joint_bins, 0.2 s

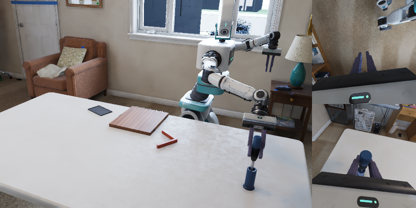R joints 94 80 -101 55 -131 64 73, 400 -881 174, 6 -74 -67, -100 -8 0, 32. L joints 85 66 -61 114 -82 113 -40, 389 320 235, 0 0 -100, -100 -1 0, 16. Torso joints 310. Base. Camera 393 -1933 767, -35 86 -37, 92 39 3

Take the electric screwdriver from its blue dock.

139 128 136 127 124 140 114 33 128 128 128 128 128 128 128 32 128 128 128 128
